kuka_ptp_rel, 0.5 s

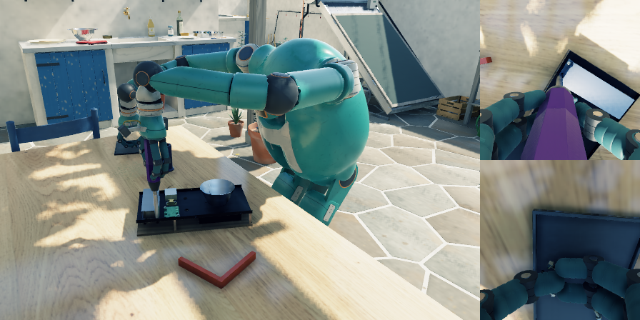R joints 64 76 -51 87 75 -85 37, 503 -452 16, -4 -16 -99, 98 -18 -1, 0, tips 0 -5 128, 12 4 130, -12 4 130. L joints 106 48 -68 69 -92 95 -38, 620 168 180, 4 3 -100, 13 -99 -3, 23, tips 0 20 145, 12 -21 146, -12 -19 146. Torso joints 423. Base. Camera 892 1031 590, -48 -78 -39, -86 52 1

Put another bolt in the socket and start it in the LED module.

R: PTP_REL {A1 0.07, A2 -0.03, A3 0.01, A4 -0.06, A5 0.00, A6 -0.05, A7 -0.03}
R: GRIP(0.1)
L: PTP_REL {A1 -0.46, A2 -0.17, A3 -0.16, A4 -0.07, A5 -0.27, A6 -0.55, A7 -0.04}
L: GRIP(7.1)
